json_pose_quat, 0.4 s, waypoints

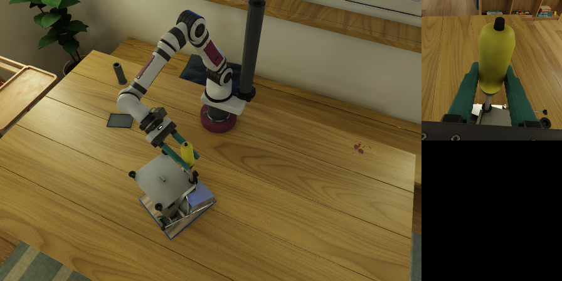R 423 90 342, 19 86 -47, 98 -22 -1, 33. Camera 768 315 1054, -51 -23 -83, -41 91 -1
{"arm": {"position": [0.423, 0.090, 0.342], "rotation": [0.325, -0.671, -0.534, -0.399], "gripper": 0.033}}

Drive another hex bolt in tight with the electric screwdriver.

{"arm": {"position": [0.423, 0.090, 0.343], "rotation": [0.330, -0.664, -0.543, -0.394], "gripper": 0.000}}
